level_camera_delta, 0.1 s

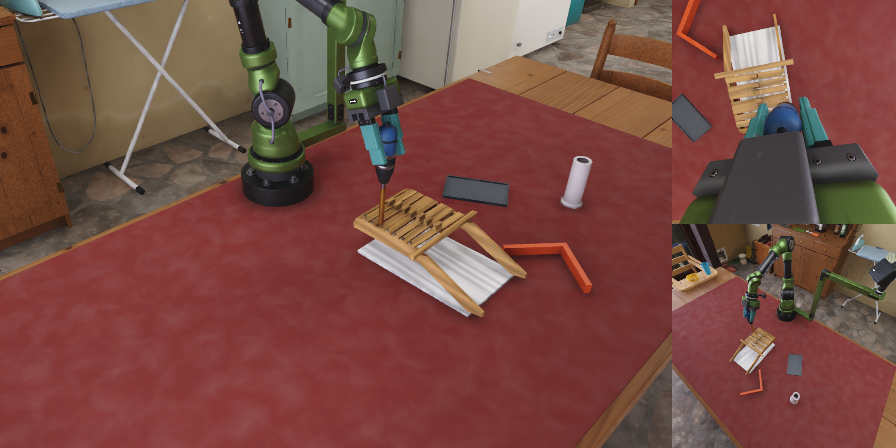R 96 524 957, 28 91 -29, -69 -2 -72, 40. Camera 771, 0 58 82, 100 -1 0

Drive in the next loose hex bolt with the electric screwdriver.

R500501501500500500460
